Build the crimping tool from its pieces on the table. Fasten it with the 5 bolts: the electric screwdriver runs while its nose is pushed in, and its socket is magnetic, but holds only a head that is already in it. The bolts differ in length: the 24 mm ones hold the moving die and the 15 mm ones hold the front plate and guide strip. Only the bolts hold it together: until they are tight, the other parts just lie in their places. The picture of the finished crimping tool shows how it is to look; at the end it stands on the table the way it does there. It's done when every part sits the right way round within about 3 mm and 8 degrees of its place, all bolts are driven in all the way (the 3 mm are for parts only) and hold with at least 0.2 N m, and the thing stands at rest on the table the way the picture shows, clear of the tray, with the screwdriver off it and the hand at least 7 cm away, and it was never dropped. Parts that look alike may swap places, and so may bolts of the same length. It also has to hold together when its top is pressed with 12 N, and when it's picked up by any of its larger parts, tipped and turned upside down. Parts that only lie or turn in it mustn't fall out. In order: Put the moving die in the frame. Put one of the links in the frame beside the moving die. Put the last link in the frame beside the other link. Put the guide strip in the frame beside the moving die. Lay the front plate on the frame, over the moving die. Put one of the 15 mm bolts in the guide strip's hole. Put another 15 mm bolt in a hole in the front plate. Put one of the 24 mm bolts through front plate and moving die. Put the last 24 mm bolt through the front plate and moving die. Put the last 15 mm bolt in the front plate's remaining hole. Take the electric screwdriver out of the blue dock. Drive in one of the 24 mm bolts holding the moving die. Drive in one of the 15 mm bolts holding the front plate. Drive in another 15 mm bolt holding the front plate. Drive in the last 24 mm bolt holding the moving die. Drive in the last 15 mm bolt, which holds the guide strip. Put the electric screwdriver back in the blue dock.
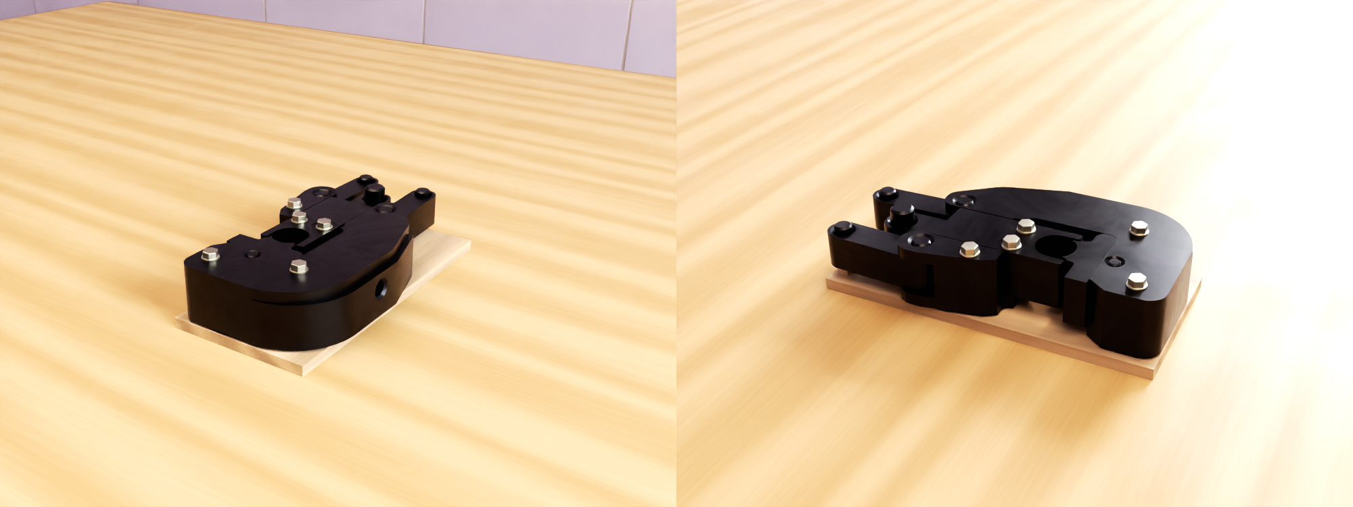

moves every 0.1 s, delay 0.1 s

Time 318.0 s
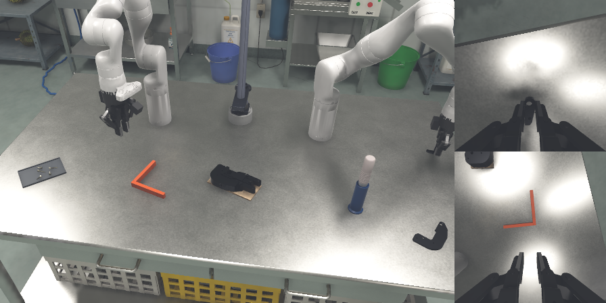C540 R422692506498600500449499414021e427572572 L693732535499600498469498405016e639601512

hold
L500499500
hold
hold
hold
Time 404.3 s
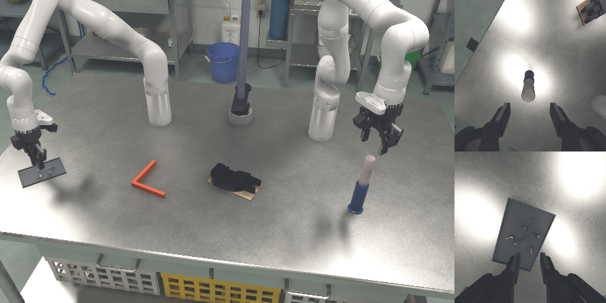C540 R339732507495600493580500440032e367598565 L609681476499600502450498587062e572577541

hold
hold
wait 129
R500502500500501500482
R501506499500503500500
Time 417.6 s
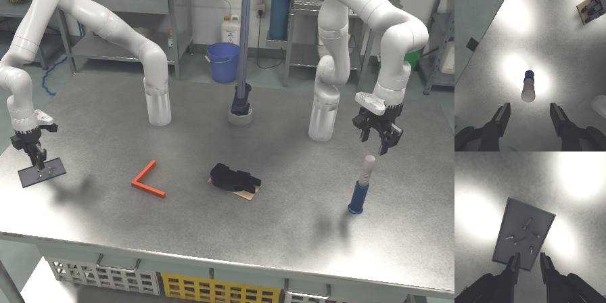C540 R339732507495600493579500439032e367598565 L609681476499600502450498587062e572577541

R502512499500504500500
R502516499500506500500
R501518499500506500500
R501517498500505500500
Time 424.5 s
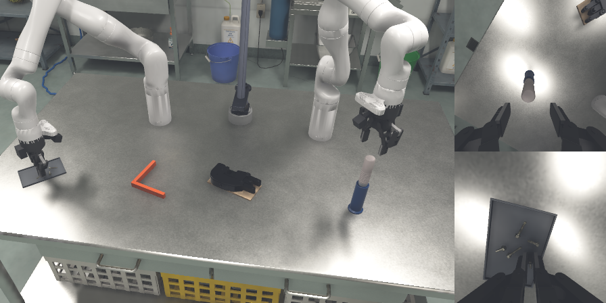C540 R340740506494600494573500431008e365601560 L609681476499600502450498587062e572577541

R516480499503500497500
R528481497505500495500
R539482497507500493500
R549484497508501491500
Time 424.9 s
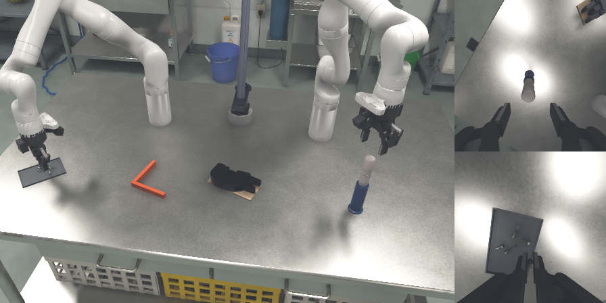C540 R348732506499600498573500431008e370597560 L609681476499600502450498587062e572577541

R554486496509501490500
R556487496509500489500
R557488496510500489500
R557489497510501489500
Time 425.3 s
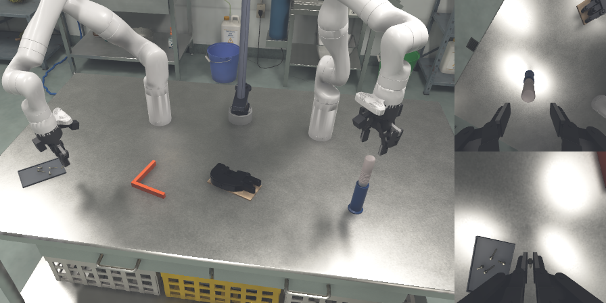C540 R371726505512599510572498431008e374597554 L609681476499600502451498587062e572577541

R558490496510501489500
R558491496510501489500
R558492496510500488500
R557493496510500488500
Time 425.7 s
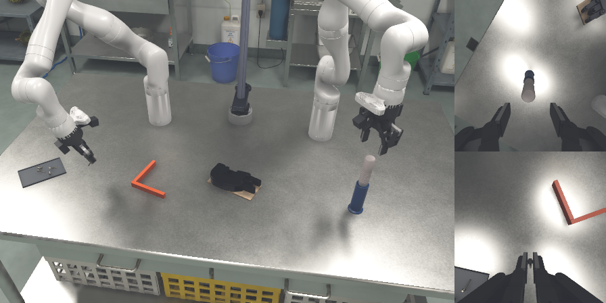C540 R395722504527593524571498429008e377600545 L609681476499600502450498587062e572577541

R557494496510501489500
R558495496510501489500
R558495496510500489500
R557497496510500489500
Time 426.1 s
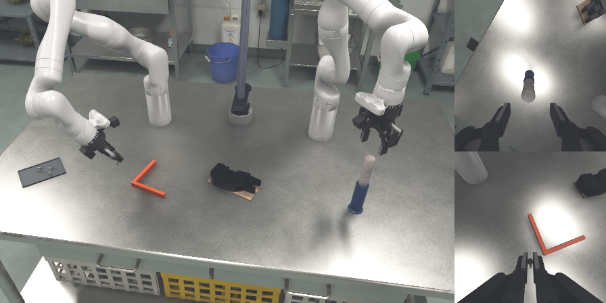C540 R419719503541584536570497429008e380607534 L609681476499600502450498587062e572577541

R558498496510501489500
R558499496510501489500e511523470
R558500496509501489500
R557502496509501489500
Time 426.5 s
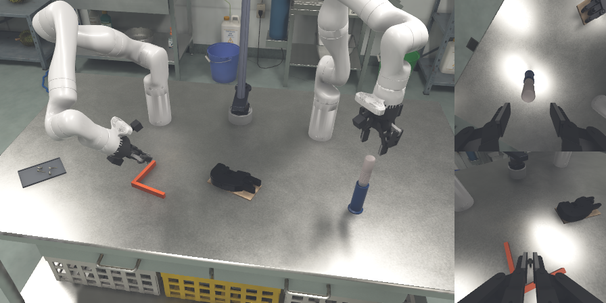C540 R444718502552571548569497428008e384617522 L609681476500600502450498587062e572577541

R556503496510501489500
R556503496510500489500
R557503496509500490500
R557504496509501490500
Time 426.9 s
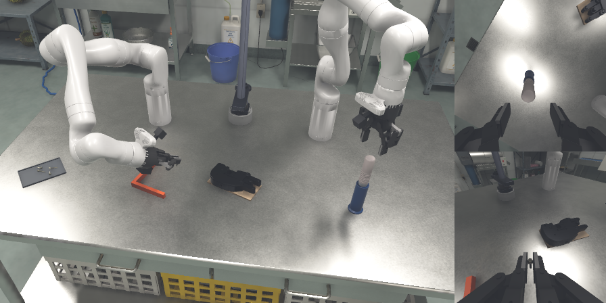C540 R467719501562555557569498427008e391631509 L609681476500600502450498587062e572577541

R557504496510501490500
R555506496510501490500
R552509496509501490500
R545512497507501491500
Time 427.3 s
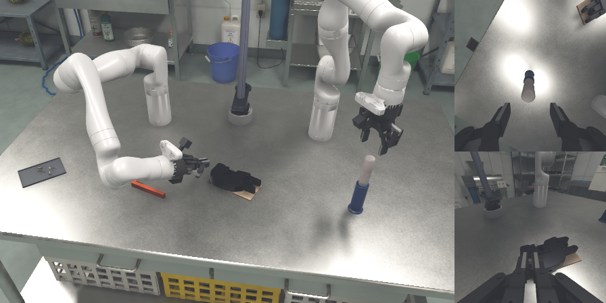C540 R491721500568537563568499427008e401649499 L609681476500600502451498587062e572577541

R535514498506501493500
R523513498504501496500
R511511498502501498500
R504507499
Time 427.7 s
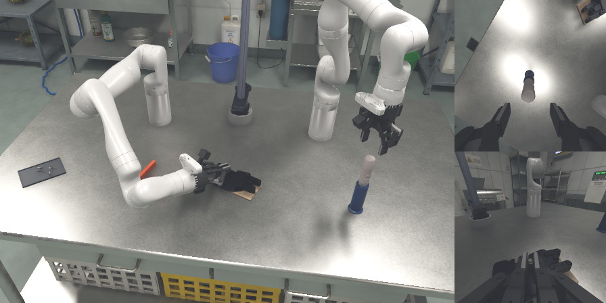C540 R504726500571526565568499426008e407661494 L609681476499600502451498587062e572577541

R501504500
R500501500
hold
hold
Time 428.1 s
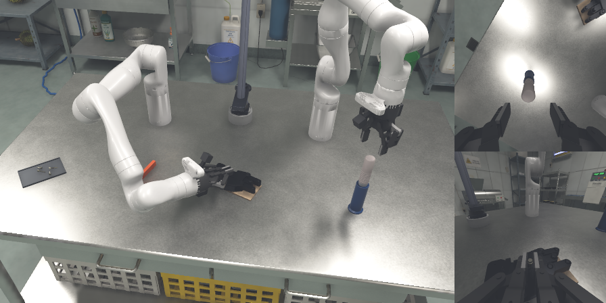C540 R505728499572526565567499426008e407661494 L609681476499600502450498587062e572577541

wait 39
R501500501
R503500503
R507500505501500500500
R511499508501501501500
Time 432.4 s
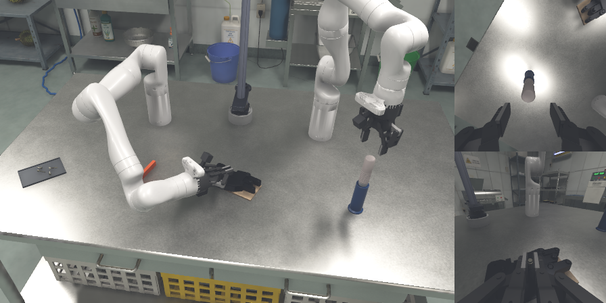C540 R506728500572526565567499426008e408661494 L609681476499600502450498587062e572577541

R514500511501501502500
R514500512501501502500
R513502511501500501500
R511503509
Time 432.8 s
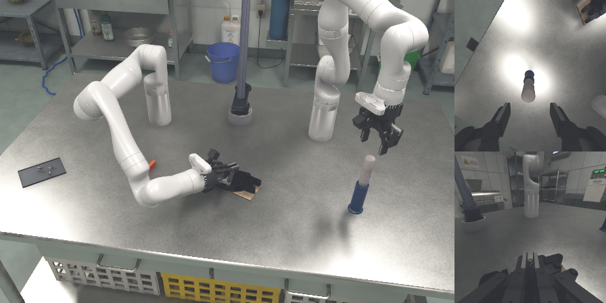C540 R511728505572526565567502425008e409659494 L609681476499600502451498587062e572577541

R508502507501500500500e506498499
R505502504
R502501501
hold
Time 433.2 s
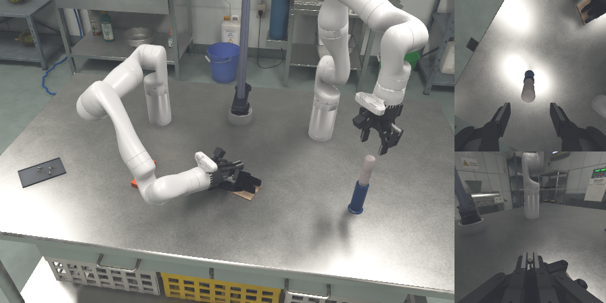C540 R514729507572526565567503425008e411659494 L609681476499600502450498587062e572577541

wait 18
R500502500
R500504500
R500505500
R500504500
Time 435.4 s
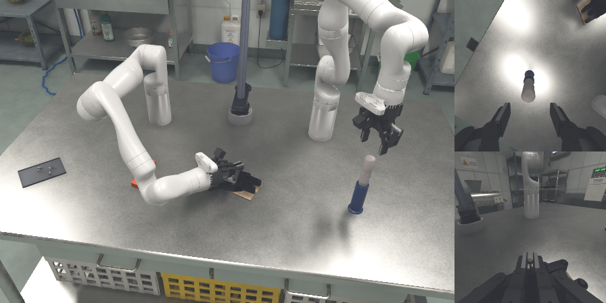C540 R514730507572526565567503426008e411660493 L609681476499600502450498587062e572577541

R500503500
R500503500
R500503500
hold
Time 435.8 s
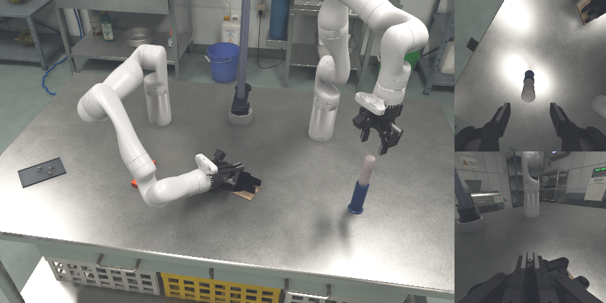C540 R514731507572526565567503425008e412661493 L609681476499600502451498587062e572577541

hold
R500501500
hold
R500501500
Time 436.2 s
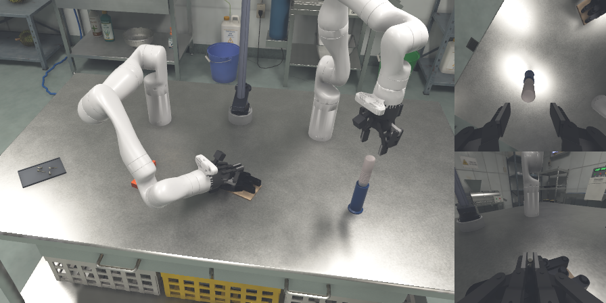C540 R514732507572526565567503426008e412662493 L609681476499600502450498587062e572577541

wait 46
R500501500
R500502500
R500503500
hold
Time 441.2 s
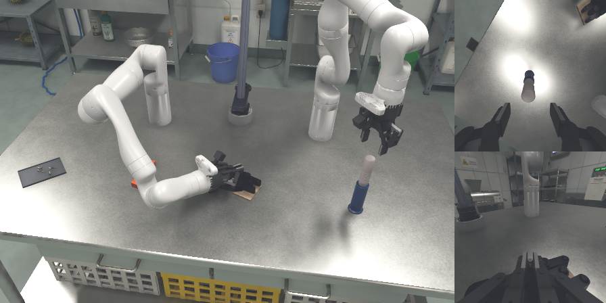C540 R514732507572526565567503426008e412662493 L609681476499600502450498587062e572577541

R500502500
R500501500500500500514
R500501500500500500506
hold
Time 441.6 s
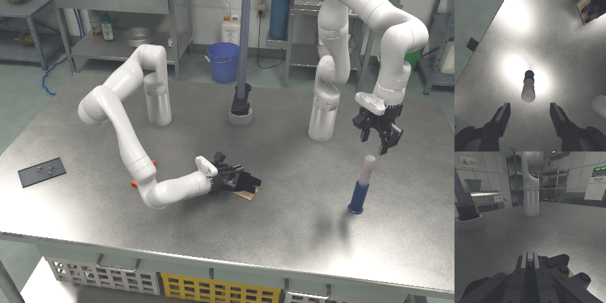C540 R514733507572526565567503426008e412663493 L609681476499600502450498587062e572577541

hold
hold
R500497500
R499494499
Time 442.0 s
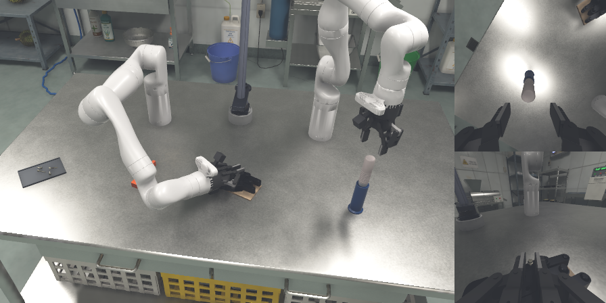C540 R514733507572526565567503426014e412663493 L609681476499600502451498587062e572577541

R496489496
R492486494500500501500
R487482492500501502500
R480480491501501504500
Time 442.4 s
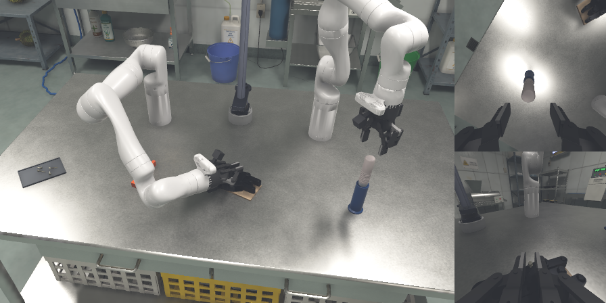C540 R512728506571526565567503425014e410658494 L609681476499600502451498587062e572577541

R470481493501502507500
R463484495502502511500
R456488499503504515500
R453490503503505517518
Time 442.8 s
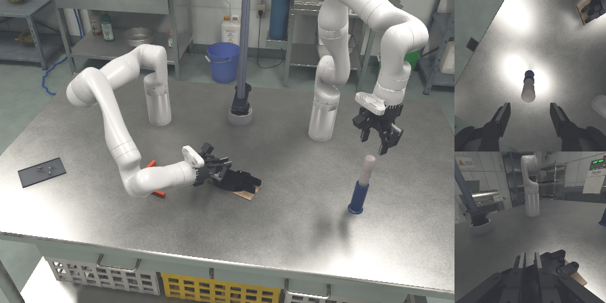C540 R499721503570534563563513423014e403644499 L609681476499600502450498587062e572577541

R451491503503506518500
R450492503503506518500
R450493503503507518500
R450493503502507518500
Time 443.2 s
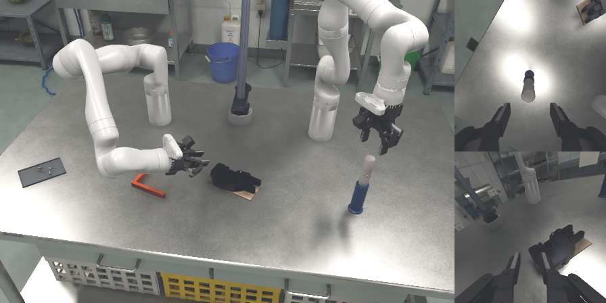C540 R478717504565549558550530419032e396626509 L609681476499600502450498587062e572577541

R450494503502508518500
R450495503502508518500e501465525
R449497503502509518500
R451498503501509517500
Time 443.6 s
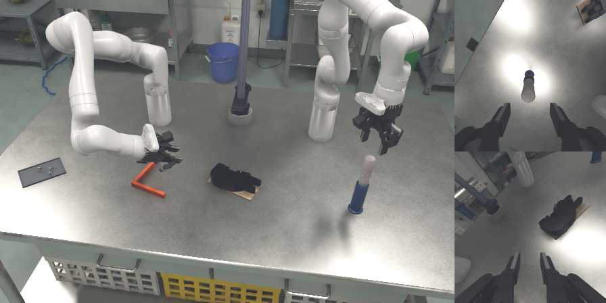C540 R457715505557563552530543415032e395612520 L609681476499600502450498587062e572577541

R449499503501510517500
R450499504501511517500
R449500504500511517500
R449501504500511516500
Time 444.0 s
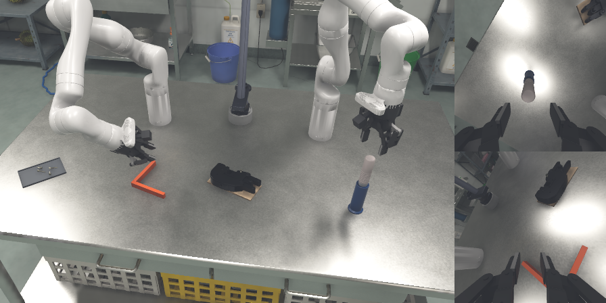C540 R436714506548576544505548412032e394602530 L609681476499600502450498587062e572577541

R449502504499512515500
R450503503499513515500
R451504503498513515500
R450505502498513515500
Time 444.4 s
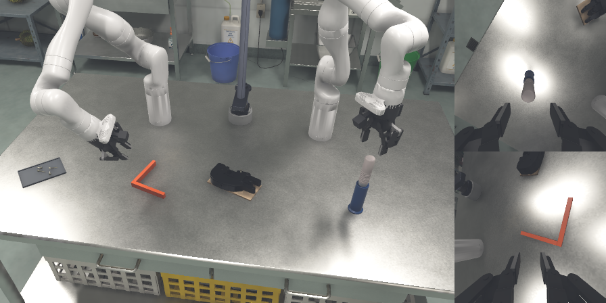C540 R416715507538585535479545413032e394596537 L609681476499600502450498587062e572577541

R449505502497514514500
R450507503497514514500
R450508503497514514500
R450509503496514513500
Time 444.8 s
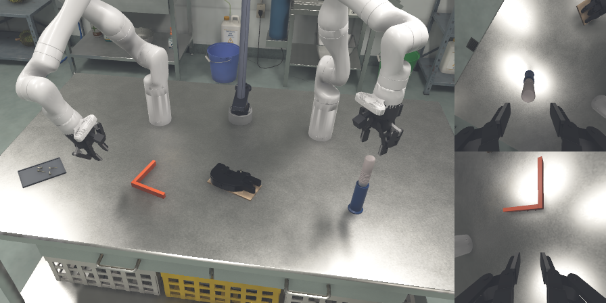C540 R395718508526593525454535418032e393592543 L609681476499600502450498587062e572577541

R450510503495515512500
R450510504495515512500
R449510503494515512500
R449512503494515512500
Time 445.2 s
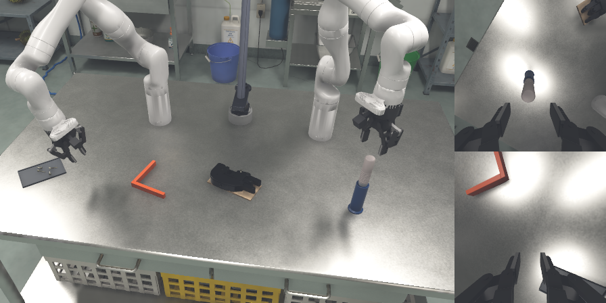C540 R374722508514598514433520429032e391591547 L609681476499600502450498587062e572577541

R451514503494515511500
R456515503494514509500e494503501
R464515503494511507500
R475514502496508505500
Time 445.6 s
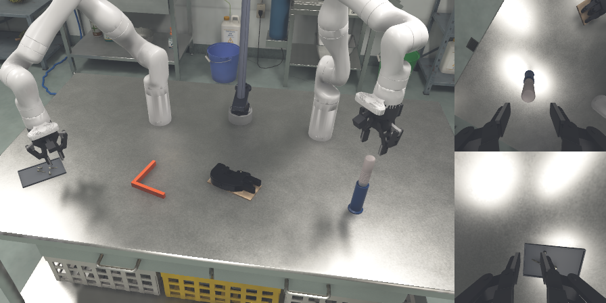C540 R355728509503600504417504444032e387592547 L609681476499600502450498587062e572577541

R486512501498505504500
R494508500
R499504500499500501500
hold
